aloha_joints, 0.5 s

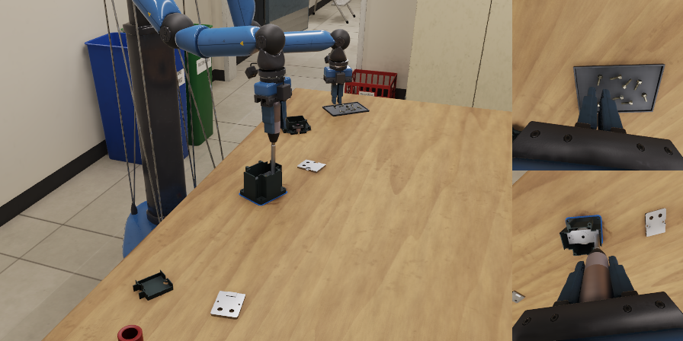R joints -15 41 59 -1 -94 3, 669 -67 189, 9 0 -100, -19 98 -2, 36. L joints 45 5 88 0 -93 -78, 353 496 42, 1 1 -100, 54 84 1, 9. Torso joints 737. Base. Camera 1672 -907 737, -70 54 -46, 62 79 -2
[0.793, 0.091, 1.539, 0.001, -1.629, -1.357, 0.10, -0.255, 0.720, 1.026, -0.023, -1.645, 0.056, 0.39, 0.737, 0.000, 0.000, 0.000]

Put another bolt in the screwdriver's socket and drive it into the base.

[0.795, 0.089, 1.543, 0.002, -1.630, -1.360, 0.10, -0.255, 0.715, 1.117, -0.019, -1.728, 0.056, 0.28, 0.737, 0.000, 0.000, 0.000]
